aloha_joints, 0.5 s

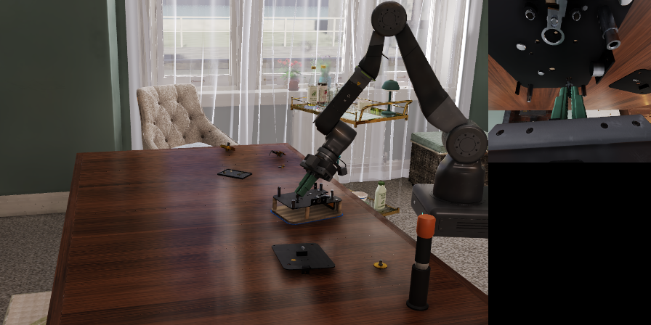R joints 8 42 103 90 28 -125, 548 38 845, 57 40 -72, -59 81 -2, 6. Torso joints 435. Base. Camera 621 1679 1403, 6 -96 -27, -100 -7 1
[0.135, 0.733, 1.793, 1.563, 0.488, -2.176, 0.05, 0.435, 0.000, 0.000, 0.000]

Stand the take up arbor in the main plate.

[0.141, 0.748, 1.793, 1.587, 0.492, -2.209, 0.00, 0.435, 0.000, 0.000, 0.000]
